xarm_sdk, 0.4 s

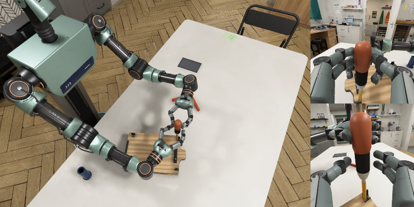R 660 29 209, 13 99 3, 99 -13 -1, 43, tips 0 -30 145, 12 30 147, -12 30 147. L 661 40 259, 21 -98 -4, -98 -21 0, 27, tips 0 23 145, 12 -21 146, -12 -21 146. Base. Camera 831 -374 1088, -32 46 -83, 86 51 -5
right.set_servo_cartesian([660.1, 29.0, 208.9, -14.2, -87.9, -83.3])
right.set_gripper_position(292)
right.move_thumb(0.0, -30.5, 145.3)
right.move_index(11.5, 29.7, 146.6)
right.move_middle(-11.5, 30.1, 147.0)
left.set_servo_cartesian([661.2, 40.0, 258.6, -179.4, -87.5, -78.7])
left.set_gripper_position(184)
left.move_thumb(0.0, 23.4, 144.7)
left.move_index(11.5, -21.1, 145.7)
left.move_middle(-11.5, -21.0, 146.1)
base.move(0.0, 0.0, 0.0)

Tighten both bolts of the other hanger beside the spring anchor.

right.set_servo_cartesian([660.8, 28.9, 213.2, -15.7, -87.9, -82.3])
right.set_gripper_position(299)
right.move_thumb(0.0, -30.8, 145.2)
right.move_index(11.5, 30.6, 146.5)
right.move_middle(-11.5, 30.5, 146.9)
left.set_servo_cartesian([661.1, 40.8, 263.4, -180.1, -87.4, -78.4])
left.set_gripper_position(84)
left.move_thumb(0.0, -8.9, 128.6)
left.move_index(11.5, 3.7, 136.0)
left.move_middle(-11.5, 4.7, 135.5)
